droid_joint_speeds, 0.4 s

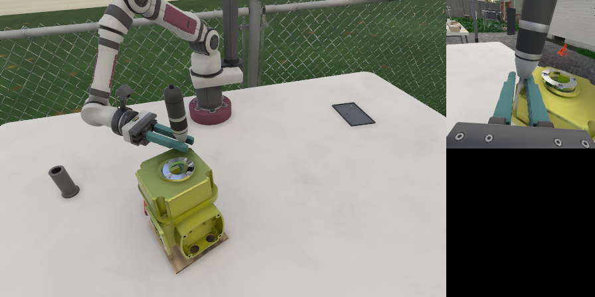R joints 48 50 96 38 110 -3, 425 -124 207, 56 81 -14, 82 -57 0, 17. Camera 866 -125 561, -74 15 -65, 22 97 -4

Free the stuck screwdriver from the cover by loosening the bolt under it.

[0.03, -0.29, 0.76, 0.86, -0.49, -0.20, 0.79]
